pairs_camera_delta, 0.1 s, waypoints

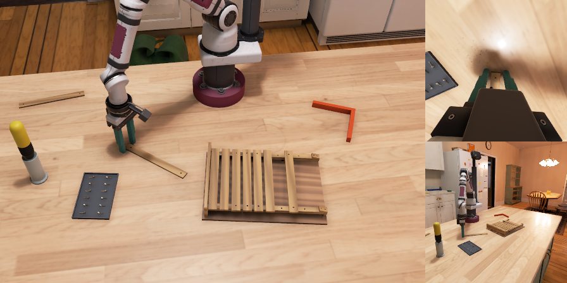R -248 7 1327, -1 68 74, 54 -62 57, 34. Camera 995, 0 -68 -74

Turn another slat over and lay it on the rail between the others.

position x=+0 y=-1 z=+0 rotation rx=-0.3 ry=+0.4 rz=-0.4
